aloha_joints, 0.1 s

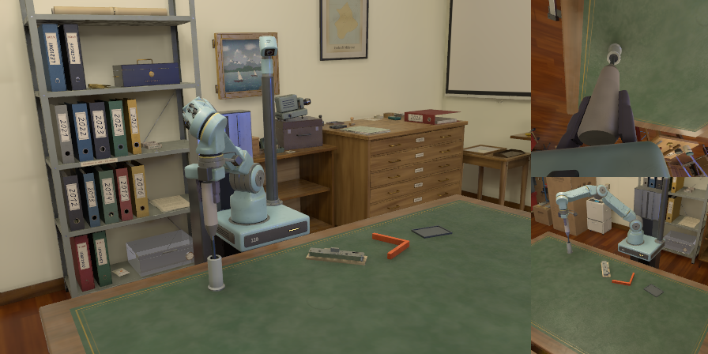R joints 60 44 51 63 -66 105 10, 540 -355 265, -1 2 -100, 86 50 0, 37. Torso joints 423. Base. Camera 1635 -831 608, -84 49 -24, 51 86 -4
[1.051, 0.774, 0.890, 1.103, -1.143, 1.832, 0.180, 0.52, 0.423, 0.000, 0.000, 0.000]

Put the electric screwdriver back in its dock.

[1.070, 0.788, 0.896, 1.173, -1.121, 1.744, 0.244, 0.38, 0.423, 0.000, 0.000, 0.000]
